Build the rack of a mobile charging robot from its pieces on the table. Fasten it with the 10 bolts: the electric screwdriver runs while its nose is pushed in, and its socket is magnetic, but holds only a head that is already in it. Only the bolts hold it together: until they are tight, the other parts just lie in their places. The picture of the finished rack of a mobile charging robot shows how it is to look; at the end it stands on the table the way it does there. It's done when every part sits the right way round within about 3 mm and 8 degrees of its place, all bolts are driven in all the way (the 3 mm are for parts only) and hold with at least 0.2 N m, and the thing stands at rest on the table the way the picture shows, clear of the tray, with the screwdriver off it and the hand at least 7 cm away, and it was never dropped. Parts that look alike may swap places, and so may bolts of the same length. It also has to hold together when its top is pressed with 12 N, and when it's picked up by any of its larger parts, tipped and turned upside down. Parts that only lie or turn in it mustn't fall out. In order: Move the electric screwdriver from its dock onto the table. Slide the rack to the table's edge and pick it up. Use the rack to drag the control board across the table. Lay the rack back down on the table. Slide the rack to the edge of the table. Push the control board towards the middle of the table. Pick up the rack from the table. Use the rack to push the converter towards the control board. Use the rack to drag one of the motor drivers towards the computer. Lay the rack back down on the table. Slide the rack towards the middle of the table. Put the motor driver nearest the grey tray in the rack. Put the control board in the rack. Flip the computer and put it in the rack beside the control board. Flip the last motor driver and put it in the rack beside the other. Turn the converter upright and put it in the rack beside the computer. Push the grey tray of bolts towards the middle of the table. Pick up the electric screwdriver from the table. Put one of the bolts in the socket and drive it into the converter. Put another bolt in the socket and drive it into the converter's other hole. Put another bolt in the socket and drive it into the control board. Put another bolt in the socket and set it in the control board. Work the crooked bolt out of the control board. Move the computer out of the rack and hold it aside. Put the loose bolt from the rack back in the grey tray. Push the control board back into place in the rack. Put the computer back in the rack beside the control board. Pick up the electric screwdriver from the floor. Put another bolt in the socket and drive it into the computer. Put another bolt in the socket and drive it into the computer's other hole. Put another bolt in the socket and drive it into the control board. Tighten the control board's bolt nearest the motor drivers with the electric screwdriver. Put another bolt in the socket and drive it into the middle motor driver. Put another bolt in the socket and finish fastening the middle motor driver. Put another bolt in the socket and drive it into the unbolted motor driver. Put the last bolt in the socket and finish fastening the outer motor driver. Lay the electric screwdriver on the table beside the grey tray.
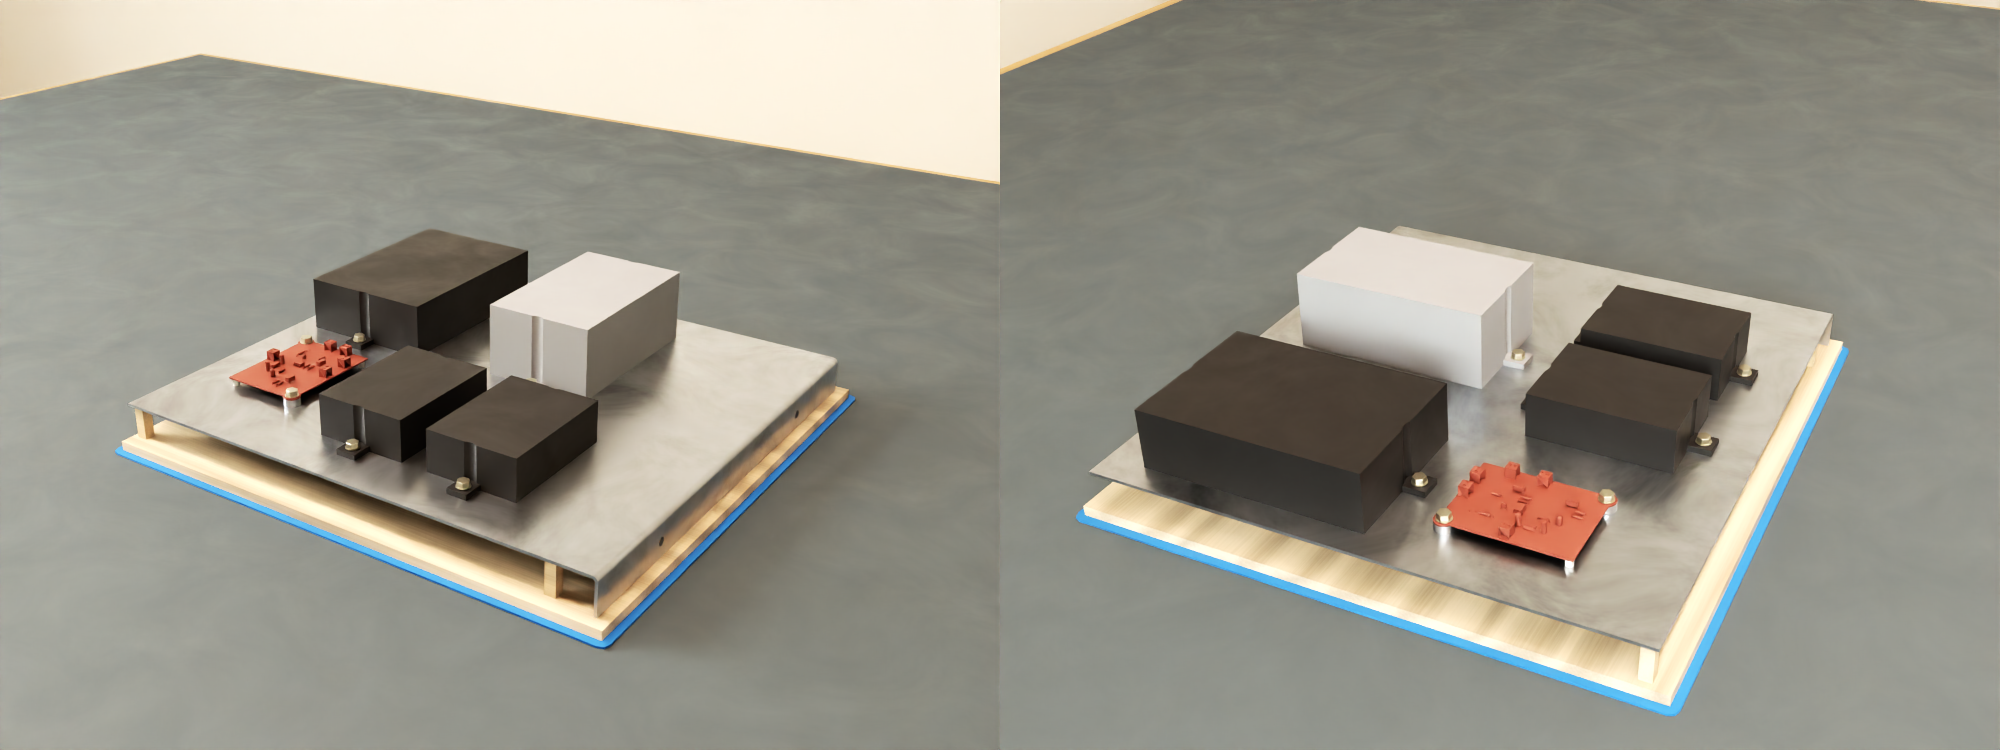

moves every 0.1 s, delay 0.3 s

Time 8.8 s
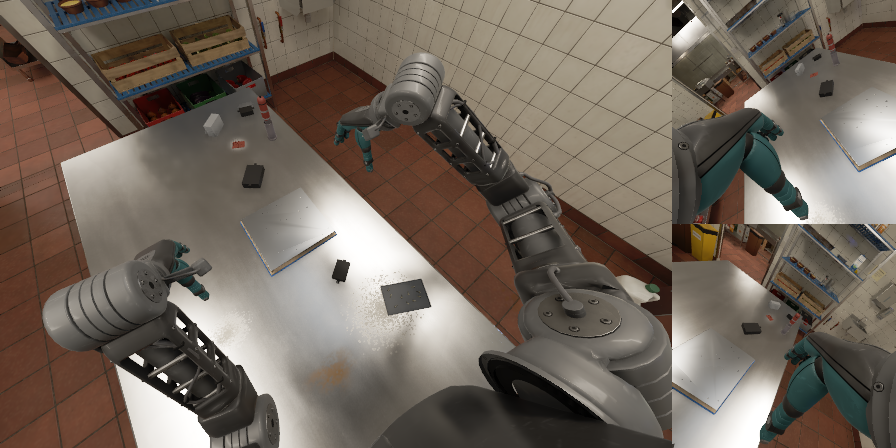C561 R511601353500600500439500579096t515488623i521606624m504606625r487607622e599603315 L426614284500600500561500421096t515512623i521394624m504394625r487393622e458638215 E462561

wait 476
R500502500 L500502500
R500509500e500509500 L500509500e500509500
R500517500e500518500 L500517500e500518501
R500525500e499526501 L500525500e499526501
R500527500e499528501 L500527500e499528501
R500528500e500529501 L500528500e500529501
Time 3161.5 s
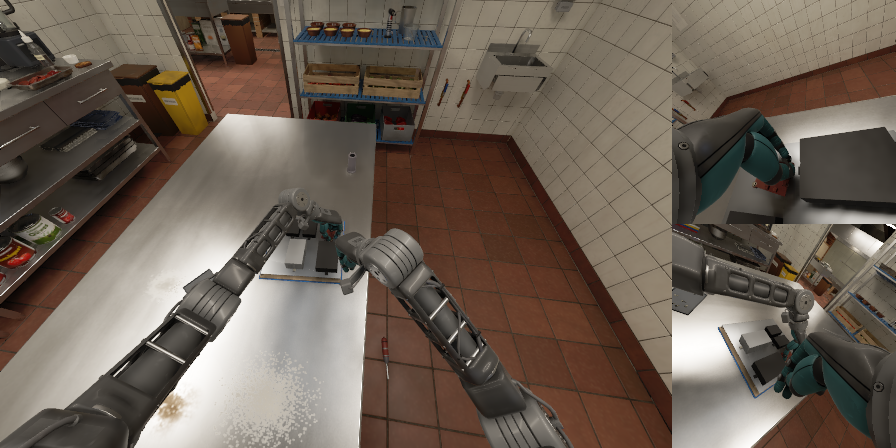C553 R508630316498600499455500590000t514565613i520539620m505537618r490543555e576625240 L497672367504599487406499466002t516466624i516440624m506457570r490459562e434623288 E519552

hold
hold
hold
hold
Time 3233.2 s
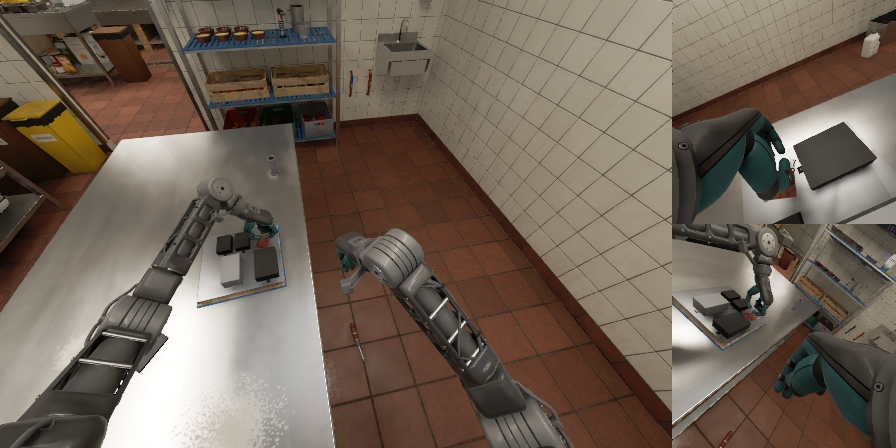C552 R506629320498600499456500590000t514565613i520539620m505537618r490543555e574625243 L436661362491597477405485473001t518465607i518440608m506457574r490460566e397622284 E519552

L485501493500498500500 B501499487
L487500496500498500500 B501500490
L490499497500498500500 B500500491
L492499497 B500500493
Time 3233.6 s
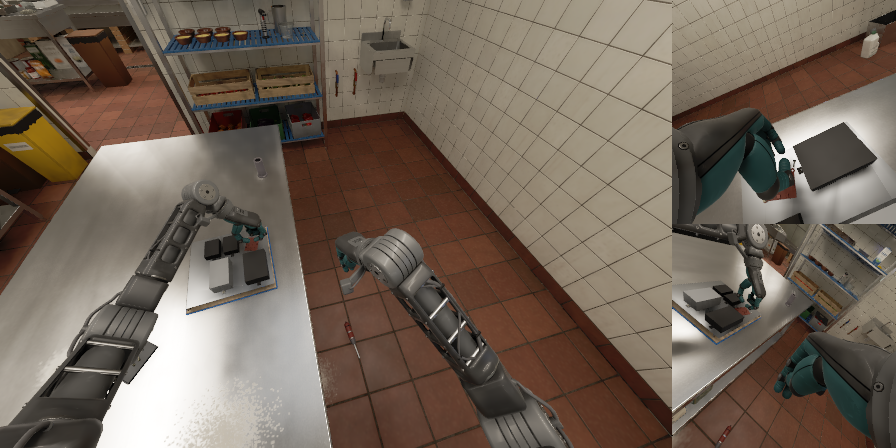C552 R506626315498600499456500590000t514565613i520539620m505537618r490543555e574621238 L428658354492597476406485469001t518465607i518440608m506457574r490460566e391619275 E519552

L495501496 B500499495
hold
hold
L499500500
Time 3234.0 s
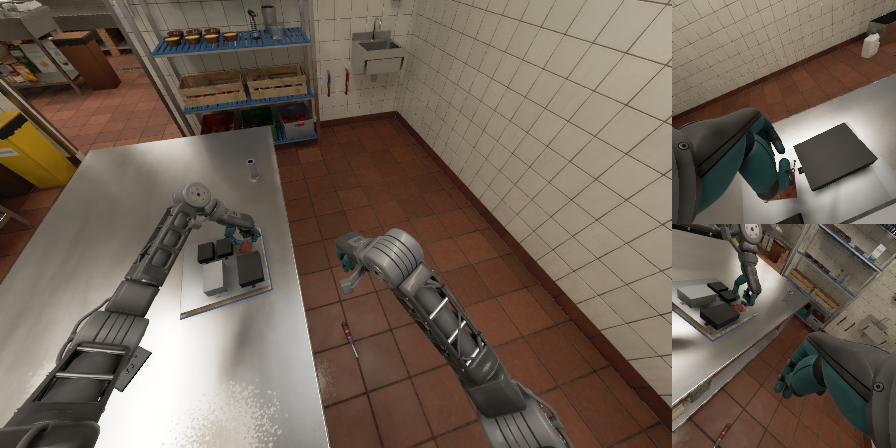C553 R510633312498600499455500589000t514565613i520539620m505537618r490543555e579628236 L427664349493597476408485465001t518465607i518440608m506457574r490460566e393625268 E519552

hold
hold
hold
hold
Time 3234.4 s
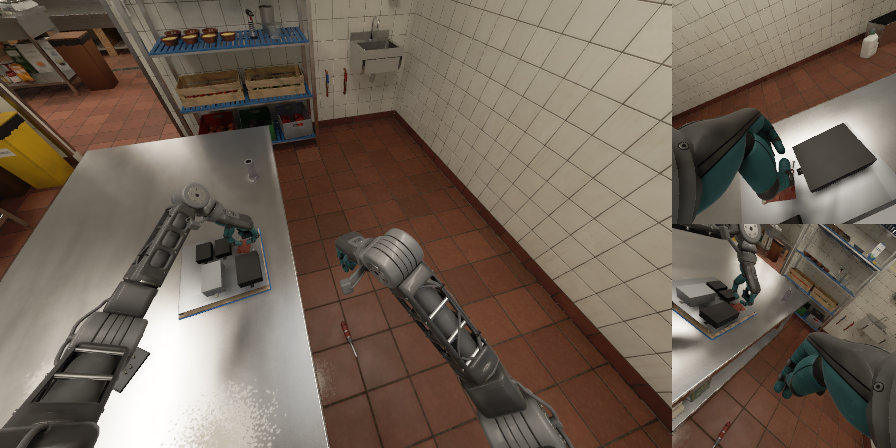C553 R510633312498600499455500589000t514565613i520539620m505537618r490543555e579628236 L426664349493597476408485465001t518465607i518440608m506457574r490460566e392625268 E519552

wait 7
E508500
E532499
E565498
E593497
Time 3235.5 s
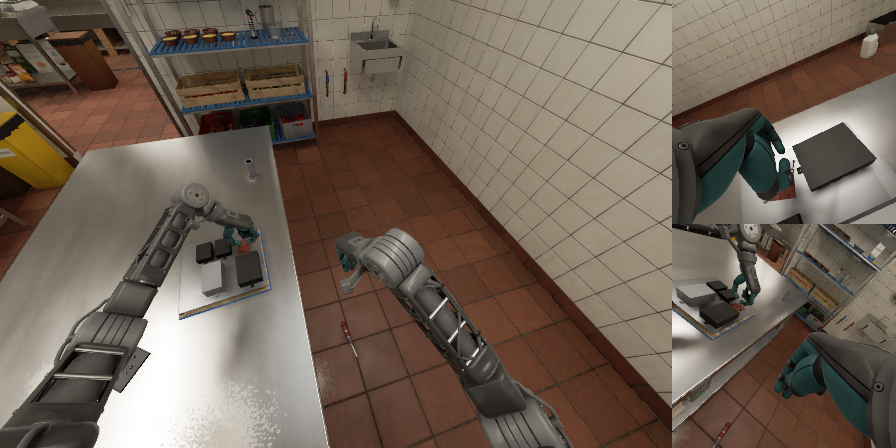C553 R510633312498600499455500589000t514565613i520539620m505537618r490543555e579628236 L426664349493597476408485465001t518465607i518440608m506457574r490460566e392625268 E519552

E605496
E594497
E564498
hold
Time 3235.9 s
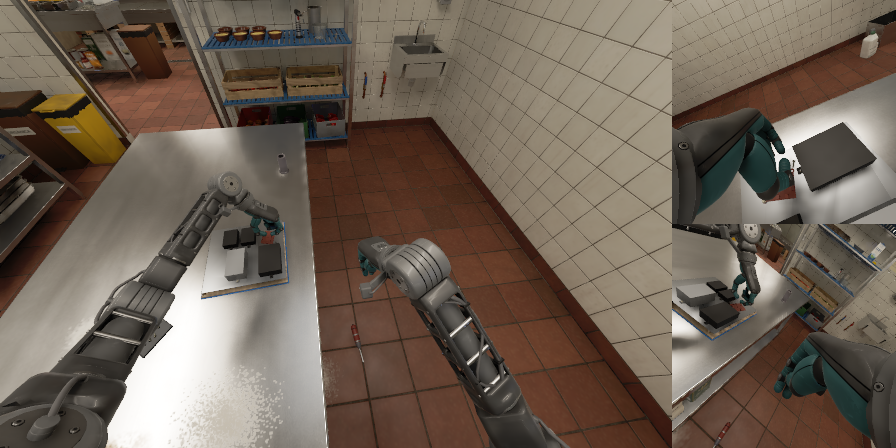C552 R518626313498600499470500595000t514565613i520539620m505537618r490543555e574621227 L440658362489597477403485480001t518465607i518440608m506457574r490460566e395619288 E530552

hold
hold
hold
hold
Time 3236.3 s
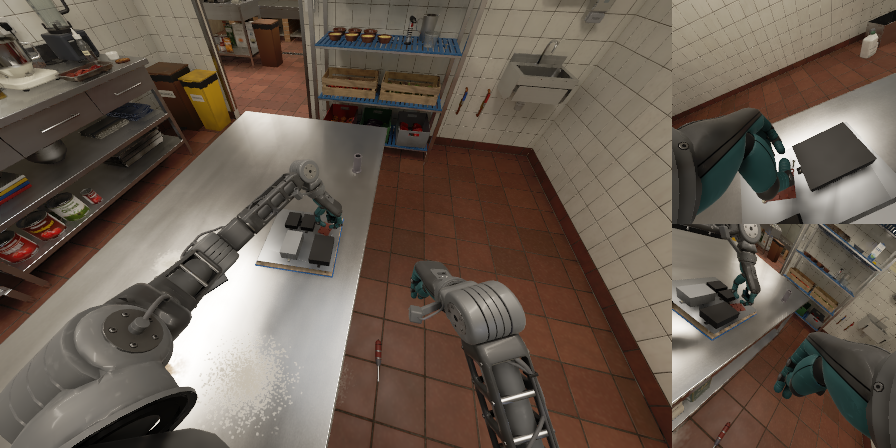C550 R546627306498600500505500600000t514565613i520539620m505537618r490543555e568622205 L491659379482597483402485515001t518465607i518440608m506457574r490460566e422620326 E549551

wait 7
L501503500
L503508501499501500500
L504513502499502500500
L505514503499502499500
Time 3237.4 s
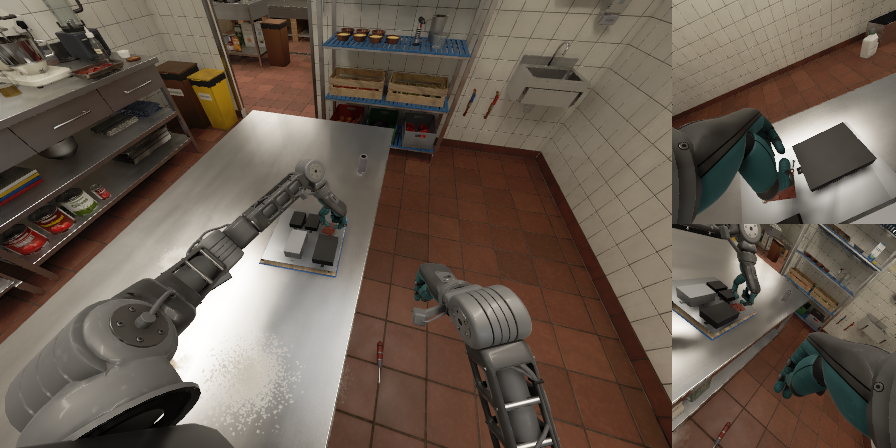C550 R548627304498600500508500600000t514565613i520539620m505537618r490543555e567622203 L495659379482597483403485518001t518465607i518440608m506457574r490460566e424620328 E550551

L505514502499502499500
L505514502499502499500
L504511501499502500500
hold
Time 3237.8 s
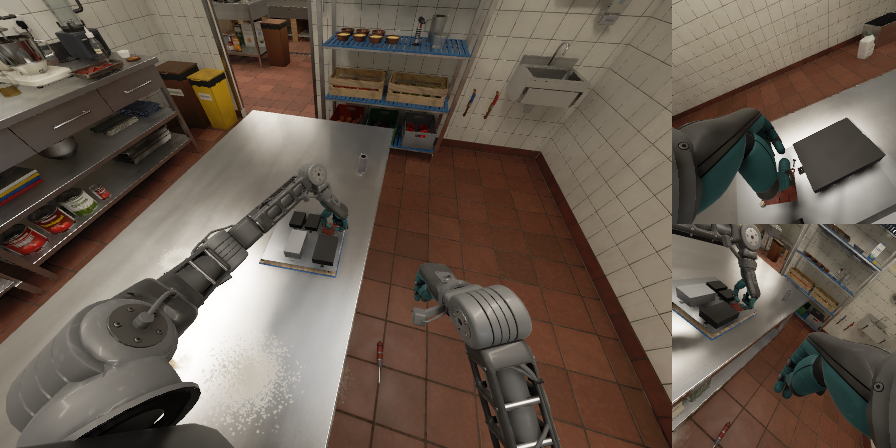C550 R548627304498600500508500600000t514565613i520539620m505537618r490543555e567622203 L497664380482597482403486520001t518465607i518440608m506457574r490460566e427620328 E550551

hold
hold
hold
hold
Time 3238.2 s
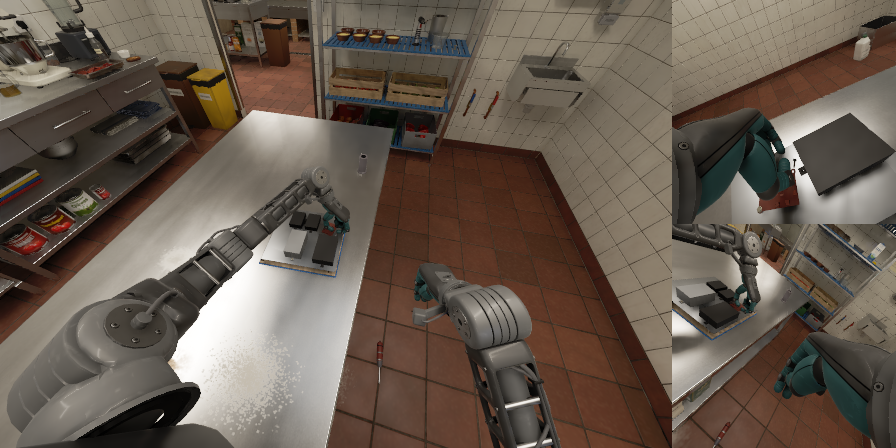C550 R548627304498600500508500600000t514565613i520539620m505537618r490543555e567622203 L498668380482597481404486523001t518465607i518440608m506457574r490460566e430621328 E550551

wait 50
L500501500
L500503499
L500504498
L499505497
L499505497
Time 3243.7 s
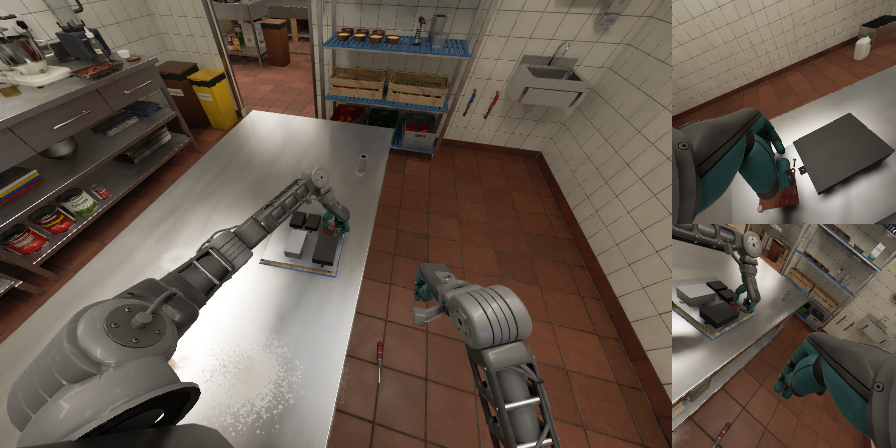C550 R548627304498600500508500600000t514565613i520539620m505537618r490543555e567622203 L498668380482597481404486523001t518465607i518440608m506457574r490460566e430621328 E550551

L499506497
L499506497
L499505497
L500504498
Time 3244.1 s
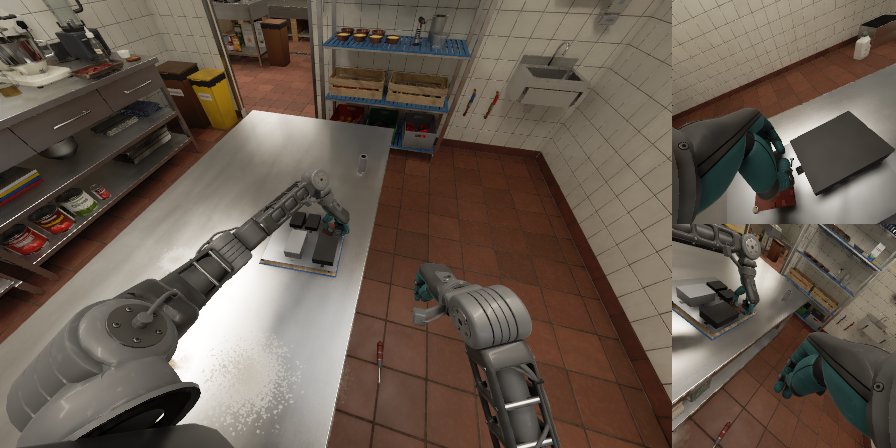C550 R548627304498600500508500600000t514565613i520539620m505537618r490543555e567622203 L498669379482597481404486523001t518465607i518440608m506457574r490460566e430621327 E550551

L500503498
L500503499
L500502499
L500502500
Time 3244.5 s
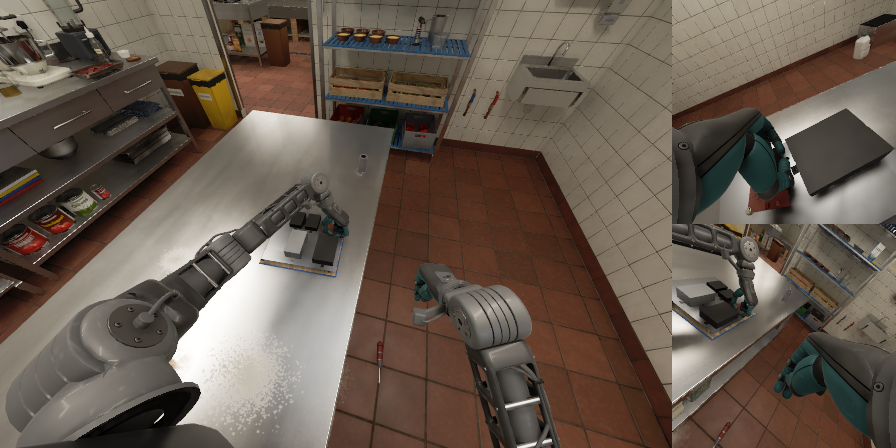C550 R548627304498600500508500600000t514565613i520539620m505537618r490543555e567622203 L497672378482597481404486523001t518465607i518440608m506457574r490460566e429622326 E550551

L500502499
L500502499
L500503499
hold
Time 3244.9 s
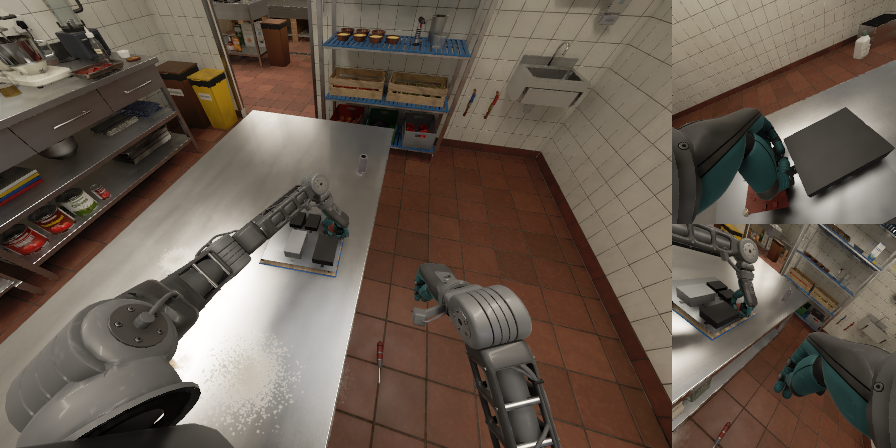C550 R548627304498600500508500600000t514565613i520539620m505537618r490543555e567622203 L497673378482597481404486523001t518465607i518440608m506457574r490460566e429623326 E550551

L500502500
L500502500
hold
hold
